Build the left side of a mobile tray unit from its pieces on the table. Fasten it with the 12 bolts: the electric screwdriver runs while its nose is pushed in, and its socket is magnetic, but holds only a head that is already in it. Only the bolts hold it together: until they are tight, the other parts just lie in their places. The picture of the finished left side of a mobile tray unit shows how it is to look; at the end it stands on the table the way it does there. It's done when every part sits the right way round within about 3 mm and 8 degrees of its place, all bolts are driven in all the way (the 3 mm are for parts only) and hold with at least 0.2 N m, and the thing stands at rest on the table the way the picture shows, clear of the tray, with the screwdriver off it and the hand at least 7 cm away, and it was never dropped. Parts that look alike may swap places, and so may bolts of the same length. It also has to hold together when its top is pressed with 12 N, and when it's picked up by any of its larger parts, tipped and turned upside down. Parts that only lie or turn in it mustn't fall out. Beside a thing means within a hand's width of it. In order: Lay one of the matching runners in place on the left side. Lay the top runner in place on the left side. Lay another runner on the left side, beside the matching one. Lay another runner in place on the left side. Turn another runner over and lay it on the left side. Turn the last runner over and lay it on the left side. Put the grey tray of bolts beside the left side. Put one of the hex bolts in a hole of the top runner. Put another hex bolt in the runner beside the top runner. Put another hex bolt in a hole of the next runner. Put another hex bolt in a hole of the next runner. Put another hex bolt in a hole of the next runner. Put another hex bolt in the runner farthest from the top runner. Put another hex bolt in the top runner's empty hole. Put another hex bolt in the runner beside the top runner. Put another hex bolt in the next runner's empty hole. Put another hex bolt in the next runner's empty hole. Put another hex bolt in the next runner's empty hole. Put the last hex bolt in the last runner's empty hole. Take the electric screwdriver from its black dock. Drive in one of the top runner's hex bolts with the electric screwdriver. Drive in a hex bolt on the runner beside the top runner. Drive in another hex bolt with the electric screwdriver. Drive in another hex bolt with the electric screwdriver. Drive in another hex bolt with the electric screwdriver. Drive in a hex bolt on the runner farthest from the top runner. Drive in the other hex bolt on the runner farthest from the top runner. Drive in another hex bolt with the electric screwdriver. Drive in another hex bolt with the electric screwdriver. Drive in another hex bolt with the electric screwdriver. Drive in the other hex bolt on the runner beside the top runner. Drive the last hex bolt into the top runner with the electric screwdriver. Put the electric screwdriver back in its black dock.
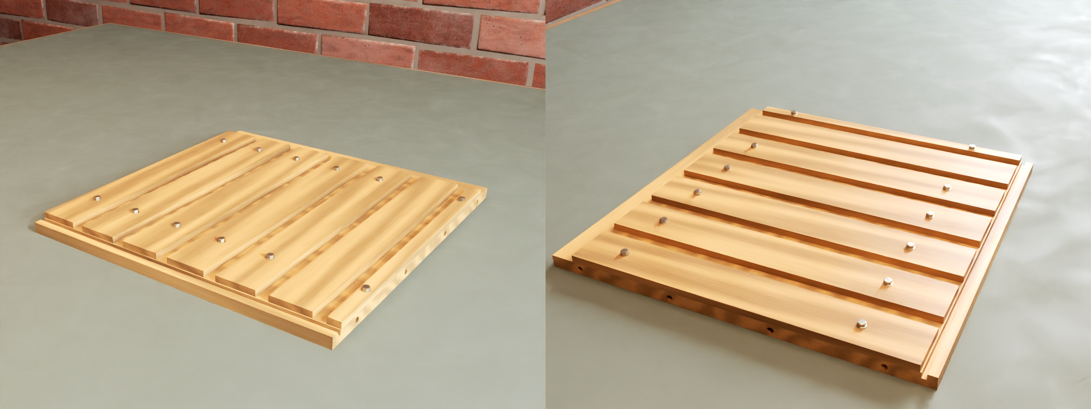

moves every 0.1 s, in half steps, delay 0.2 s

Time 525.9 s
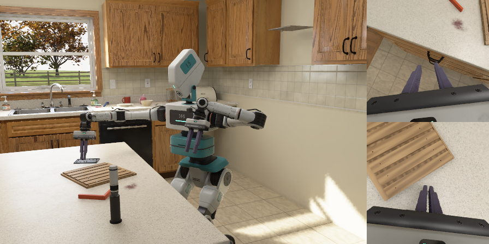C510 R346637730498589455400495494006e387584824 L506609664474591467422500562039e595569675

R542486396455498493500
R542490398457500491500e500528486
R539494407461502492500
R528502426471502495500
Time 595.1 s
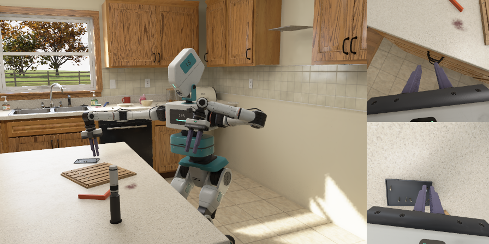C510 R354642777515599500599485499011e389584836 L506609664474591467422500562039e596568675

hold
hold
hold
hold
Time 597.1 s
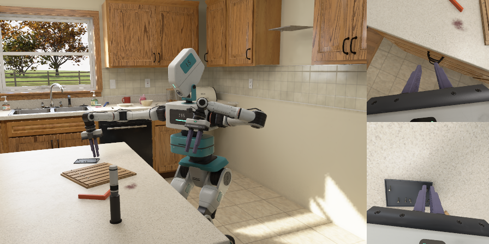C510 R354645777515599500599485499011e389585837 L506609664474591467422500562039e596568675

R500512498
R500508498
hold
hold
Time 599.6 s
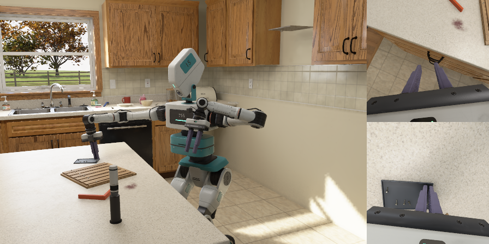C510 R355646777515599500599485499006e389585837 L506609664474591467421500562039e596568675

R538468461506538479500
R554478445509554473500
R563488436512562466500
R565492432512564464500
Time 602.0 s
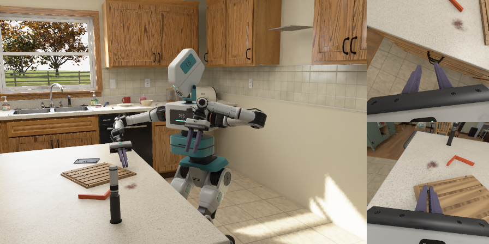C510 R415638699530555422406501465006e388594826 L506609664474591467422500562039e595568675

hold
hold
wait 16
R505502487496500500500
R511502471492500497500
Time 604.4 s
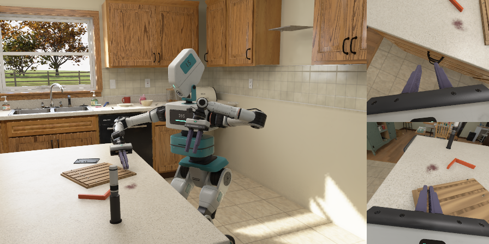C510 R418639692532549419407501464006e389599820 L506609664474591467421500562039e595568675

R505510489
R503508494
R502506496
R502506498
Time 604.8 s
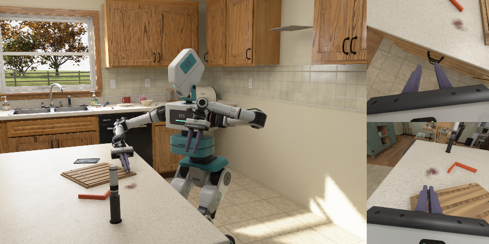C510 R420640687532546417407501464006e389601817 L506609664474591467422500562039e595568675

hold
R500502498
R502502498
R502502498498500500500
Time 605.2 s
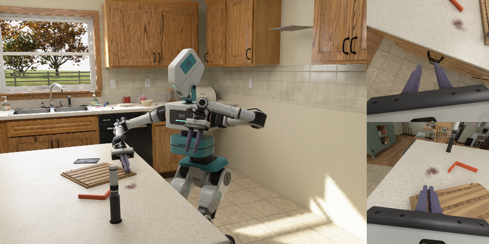C510 R420641687532546417407501465006e390601817 L506609664474591467422500562039e595568675

R502502498494500499500
R500500500489500495500
R500502500485500494500
R500502502481500492500
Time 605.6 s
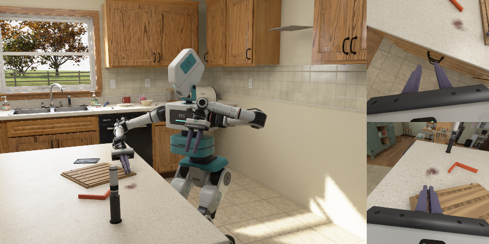C510 R420642686532543416407500464006e390603818 L506609665474591467422500562039e595568675

R500502502483500494500
R498502502487500495500
R498502502492500497500
hold
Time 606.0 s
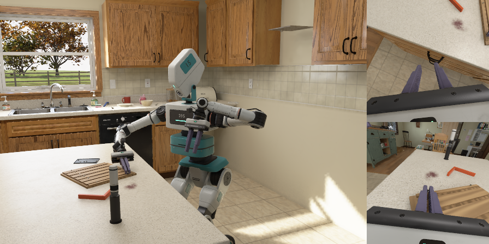C510 R420642687534531411407500464006e394612822 L506609664474591467422500562039e596568675

R500502500
hold
hold
hold
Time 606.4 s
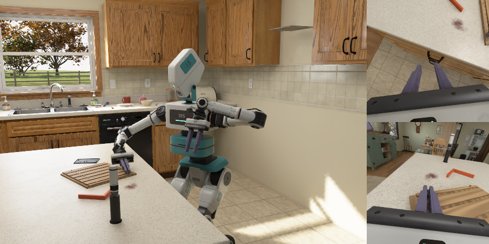C510 R420642687534528410407500464006e395614822 L506609664474591467421500562039e596568675

hold
hold
hold
hold
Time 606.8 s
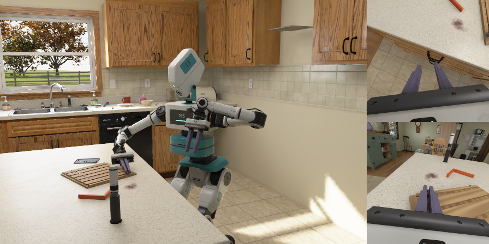C510 R420642687534528410407500464006e395614822 L506609664474591467421500562039e595568675

hold
R500500500500500500515
R500500500500500500508
hold
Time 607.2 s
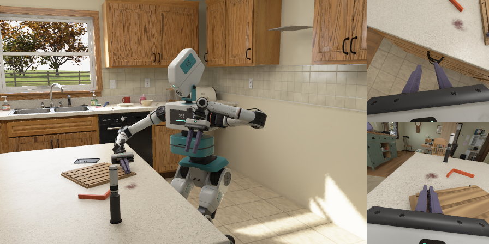C510 R420642687534528410407500464006e395614822 L506609664474591467422500562039e595568675

hold
hold
R500494500
R498484502
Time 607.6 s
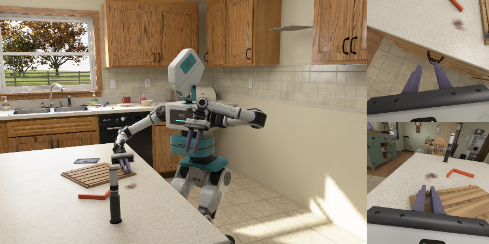C510 R420642687534528410407500464014e395614822 L506609664474591467422500562039e595568675

R487474510504502500500
R472470521510502501500
R454478536518504502500
R437492550527506503500
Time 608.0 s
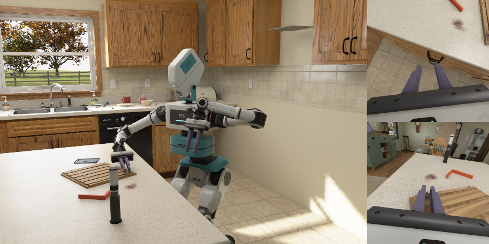C510 R418638689533530411406501465014e392608824 L506609664474591467422500562039e595568675

R428500559530506502500e488438532
R423504561532506502503
R419504562532508502500
R417506564533508504497
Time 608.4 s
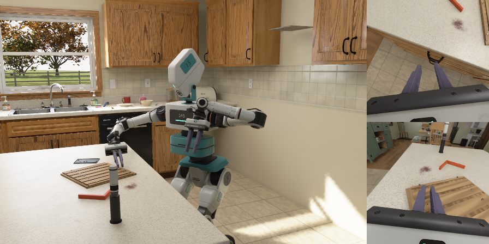C510 R404636700529548417405506470014e390595831 L506609664474591467422500562039e596568675

R419506564533506504500
R419504566532506502500
R419504566532508502500
R419506564535508504500
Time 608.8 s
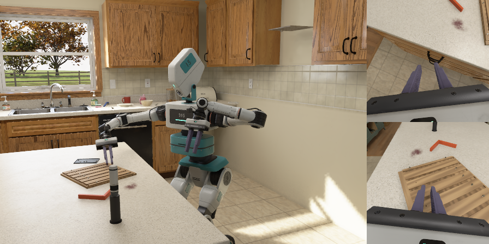C510 R386637715524568430403511478017e389589835 L506609665474591467422500562039e596568675

R421506564535508504500
R421504564533508504500
R421504566533506504500e493480473
R421504568533506504500
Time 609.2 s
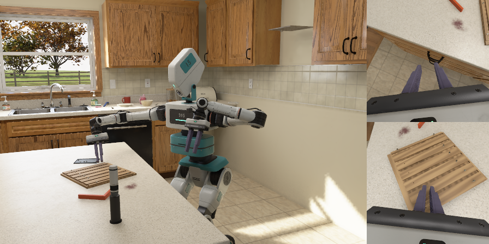C510 R368638730518584448402513487011e388586831 L506609664474591467421500562039e596568675

R421502568533508504500
R421502566535508504500
R421502564535506504500
R421502564533506504500
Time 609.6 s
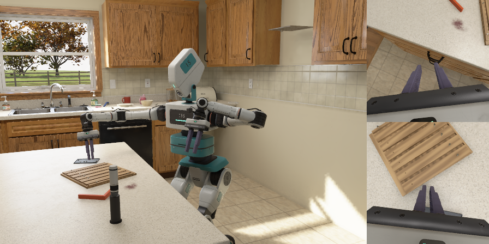C510 R350638745514594469401514496011e386582823 L506609664474591467421500562039e596568675

R432508556529506505500
R449516542523504505500
R467518526515502504500
R483518510
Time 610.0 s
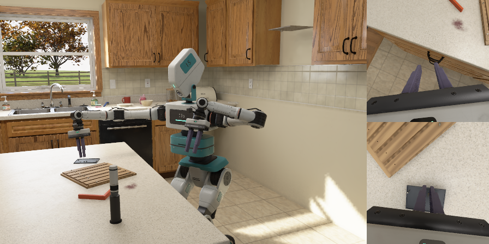C510 R335639759512599490401513503011e387579809 L506609664474591467421500562039e596568675

R492512501
R496506500502500502500
hold
hold
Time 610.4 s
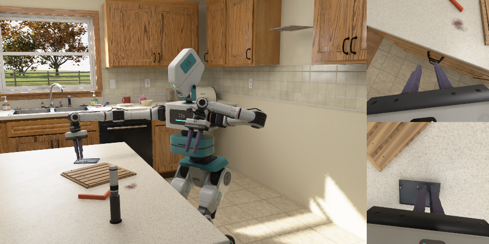C510 R331642761511599495401511505011e387579805 L506609664474591467422500562039e596568675

hold
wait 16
R500502500
R500508500
R500514500500498500500
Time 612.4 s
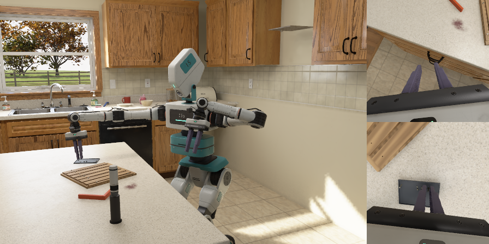C510 R331642761511599495401511505011e387579805 L506609664474591467421500562039e596568675

R500520500
R500522500
R500518498
R500510498
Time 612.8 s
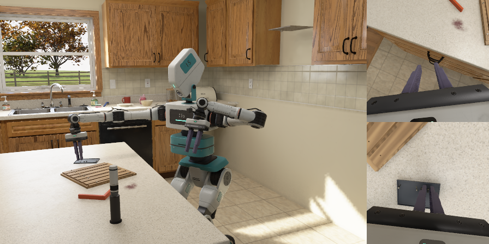C510 R331646761511599496401511504011e387581805 L506609664474591467422500562039e596568675

R500506500
hold
R500502500
R500502500500500500489
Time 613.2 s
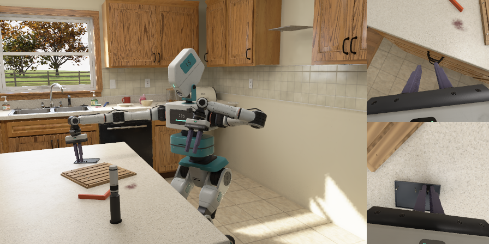C510 R331648761511599495401511504011e387582805 L506609664474591467422500562039e596568675

hold
hold
hold
hold
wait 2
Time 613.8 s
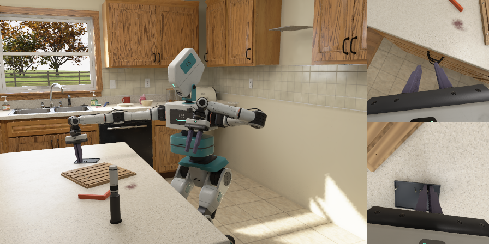C510 R331648761510599495401511504006e387582805 L506609664474591467421500562039e596568675

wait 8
R500500500
R500492500
R500480500498498500500
R509468493496498504500e494482537
R520462486493496511500
R534470480488492516500
R541480473484490518500
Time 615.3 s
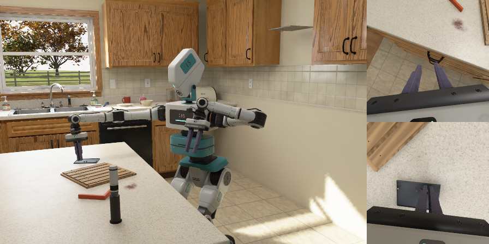C510 R333643760508600494400508502006e386579813 L506609664474591467422500562039e595569675

R549488468482490518500
R563492456476488519500
R577492449472484519500
R584492446468482516500
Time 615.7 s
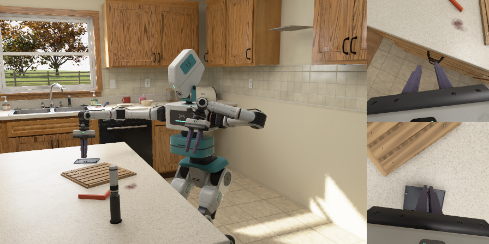C510 R343639753493598482400492495006e387580831 L506609664474591467422500562039e595569675

R588492445467482510500
R590492445466484502500
R590492445465484496500e512498537
R590490445465484490500
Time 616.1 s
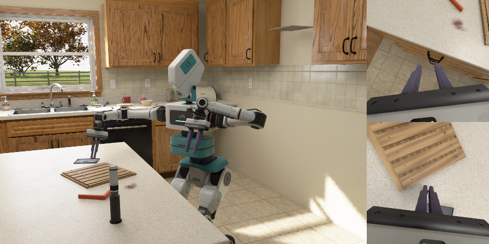C510 R361637742486590459403479486006e391582843 L506609664474591467422500562039e595569675

R592488445464486484500
R594490447463490478500
R590490447465492474500
R585492450466492472500
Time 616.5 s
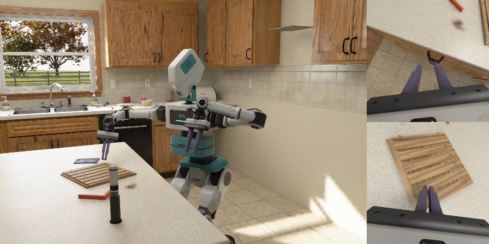C510 R382635729499576435403483482006e393582848 L506609664474591467422500562039e595569675

R575498453471494473500
R554510461480498480500
R533518472488498487500
R514516482
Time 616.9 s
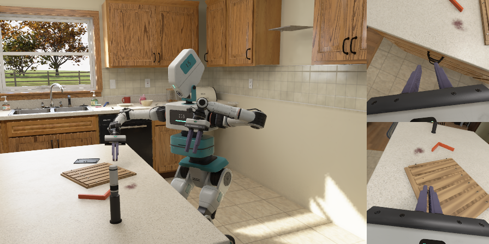C510 R400634719515558420402497480006e393586847 L506609665474591467422500562039e595569675

R503514492
R500508496
hold
hold
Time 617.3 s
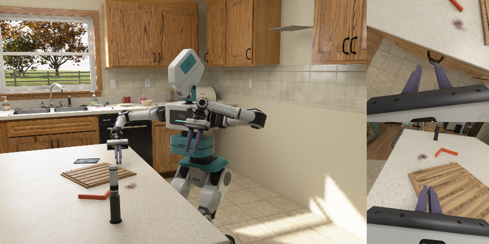C510 R402638715518555418402500479006e392587845 L506609664474591467421500562039e595569675

hold
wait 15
R501500494498500498500
R505500477492500497500
R509502461486500498500
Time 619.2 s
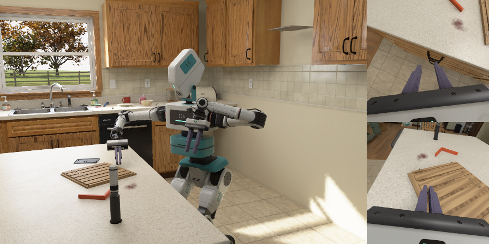C510 R403638715518554418402501479006e392588844 L506609664474591467422500562039e595569675

R511504452484500498500
R509504455486502498500
R506506469490502497500
R504508483
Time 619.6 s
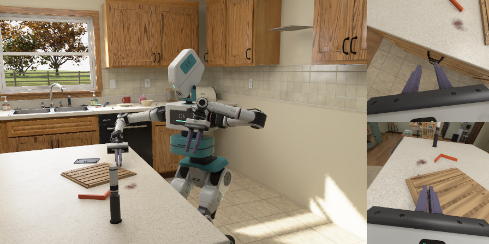C510 R405639705518545412402501480006e390592838 L506609664474591467421500562039e595569675

R501508492
R501508494
R500508498
R498506500
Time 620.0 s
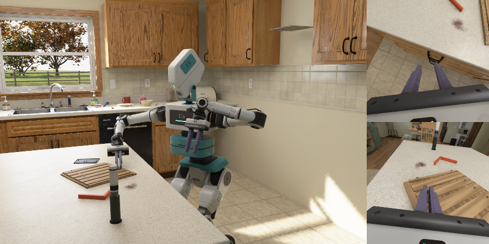C510 R405640702518543411402501480006e390594835 L506609664474591467422500562039e595569675

R500504498
R502502496
R502502496498500500500
R500502498496498500500
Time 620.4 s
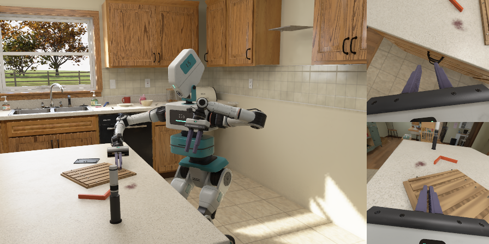C510 R405641702518543411402501480006e390595835 L506609664474591467422500562039e595569675

R500500500494498499500
R502500500490500497500
R500500500485502496500
R500502502483500496500
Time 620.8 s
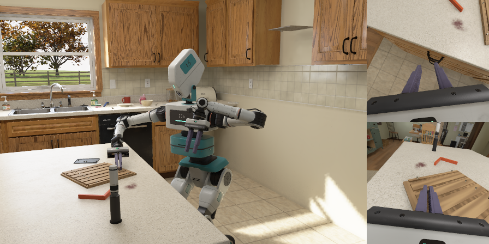C510 R405641702519538409402500479006e391598836 L506609665474591467422500562039e595569675

R500502502486500498500
R500502500492500499500
R500502500
R500504500498500500500
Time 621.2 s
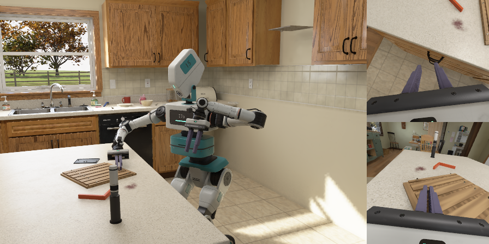C510 R405642702520529406402500479006e395607839 L506609665474591467422500562039e595569675

hold
hold
hold
hold
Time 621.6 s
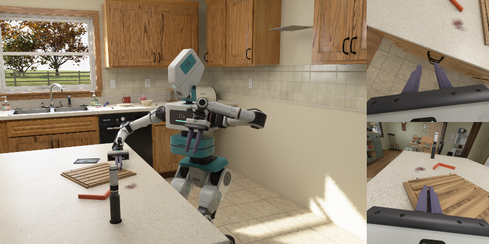C510 R405642703520528406402500479006e396608840 L506609664474591467421500562039e595569675

hold
hold
hold
hold
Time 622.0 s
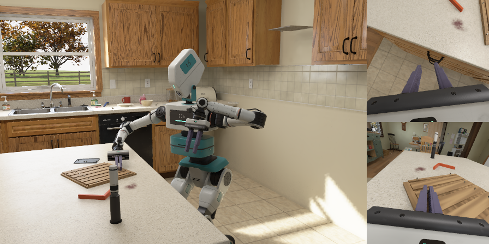C510 R405642703520528406402500479006e396608840 L506609664474591467421500562039e595569675

hold
hold
hold
hold
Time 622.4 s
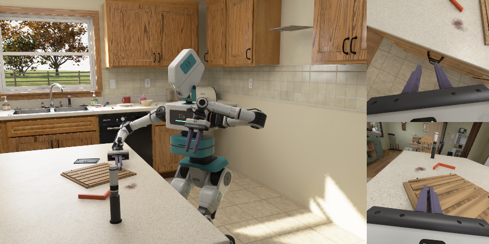C510 R405642703520528406402500479006e396608840 L506609664474591467422500562039e595569675

hold
hold
hold
hold
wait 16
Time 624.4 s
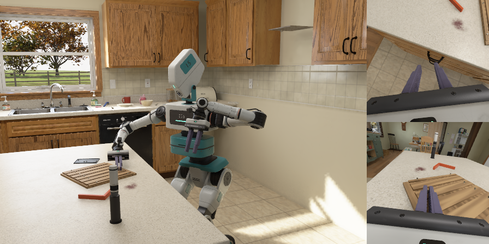C510 R405642703520528406402500479006e396608840 L506609664474591467422500562039e595569675

hold
hold
hold
hold
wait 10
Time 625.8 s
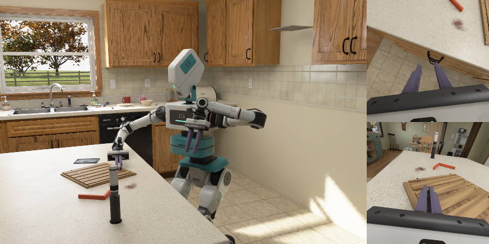C510 R405642703520528406402500479006e396608840 L506609664474591467422500562039e595569675

hold
R500500500500500500514
R500500500500500500508
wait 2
R500494500
R500486500
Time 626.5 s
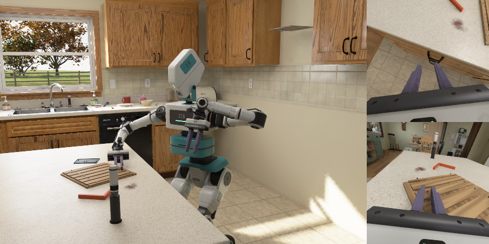C510 R405642703520528406402500479017e396608840 L506609664474591467422500562039e595569675

R493478505504500500500
R478474517510502501500
R459476531519506504500
R441490545527508505500
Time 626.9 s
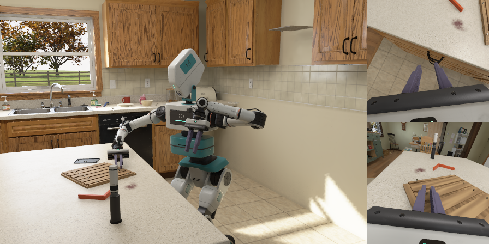C510 R404639703520530407402501480014e393601841 L506609664474591467421500562039e595569675

R426500557533510506500e499438524
R419508564537510506500
R419508566539510506503
R419508566539510506500
